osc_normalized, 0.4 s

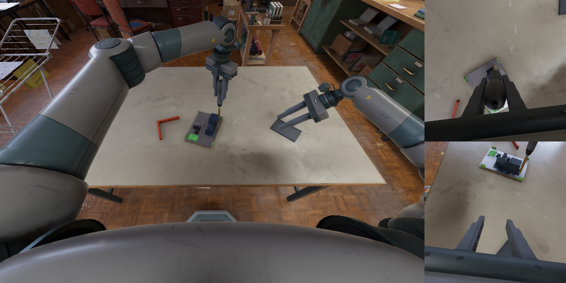R 569 -332 133, 8 64 -76, 99 -11 1, 50. L 691 -45 189, 0 0 -100, -66 -75 0, 34. Base. Head -1 56. Camera 127 -3 641, 55 0 -84, -1 -100 0

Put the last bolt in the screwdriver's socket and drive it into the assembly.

[0.000, 0.000, 0.000, 0.000, 0.000, 0.000, 0.21, 0.004, -0.001, -0.015, 0.000, 0.000, 0.000, 0.62, 0.000, 0.000, 0.000, 0.000, 0.000]
